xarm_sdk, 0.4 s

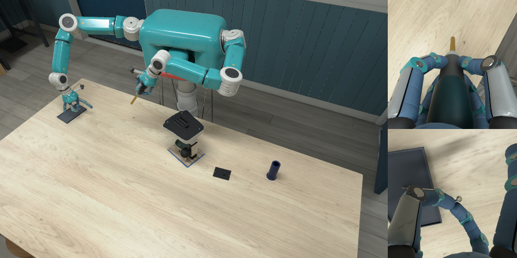R 366 -545 60, 0 18 -98, 93 35 7, 0, tips 0 -5 111, 79 0 120, 0 5 111, -80 0 120. L 375 -93 318, 0 -57 -82, -35 -77 53, 23, tips 0 17 123, 16 0 123, 0 -19 122, -18 0 122. Base. Camera 1212 430 1079, -64 -21 -74, -29 96 -1
right.set_servo_cartesian([365.9, -544.9, 59.8, 176.2, -9.3, 111.1])
right.set_gripper_position(0)
right.move_thumb(0.0, -5.4, 110.8)
right.move_index(79.3, 0.0, 119.9)
right.move_middle(0.0, 5.4, 111.0)
right.move_ring(-80.5, 0.0, 119.5)
left.set_servo_cartesian([375.3, -93.2, 317.7, 147.0, -11.4, -16.8])
left.set_gripper_position(152)
left.move_thumb(0.0, 17.0, 122.7)
left.move_index(16.1, 0.0, 122.9)
left.move_middle(0.0, -18.9, 122.1)
left.move_ring(-18.1, 0.0, 122.0)
base.move(0.0, 0.0, 0.0)

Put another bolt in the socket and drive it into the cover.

right.set_servo_cartesian([372.9, -443.7, 81.2, 171.7, -23.2, 109.5])
right.move_thumb(0.0, 2.9, 104.0)
right.move_index(75.9, 0.0, 121.3)
right.move_middle(0.0, -8.6, 98.8)
right.move_ring(-76.3, 0.0, 121.1)
left.set_servo_cartesian([375.2, -93.0, 318.4, 146.9, -11.3, -16.8])
left.set_gripper_position(51)
left.move_thumb(0.0, -4.0, 109.8)
left.move_index(-14.9, -8.0, 100.9)
left.move_middle(0.0, 14.1, 99.1)
left.move_ring(10.9, -8.0, 103.0)
base.move(0.2, 0.0, 0.0)
